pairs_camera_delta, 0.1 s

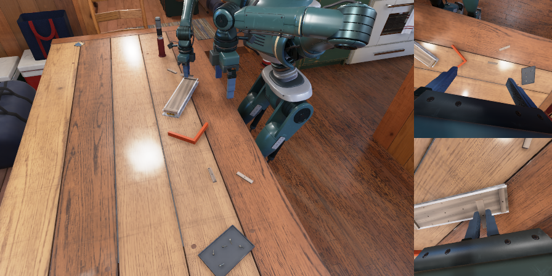R -103 -328 1396, 1 73 69, 27 -66 70, 14. L 54 -172 870, 0 72 69, 26 67 -70, 110. Base. Camera 822, 0 -72 -69

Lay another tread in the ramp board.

R: position x=-2 y=+4 z=-4 grip=-4 | base forward=+0 left=+0 turn_left=+0.0
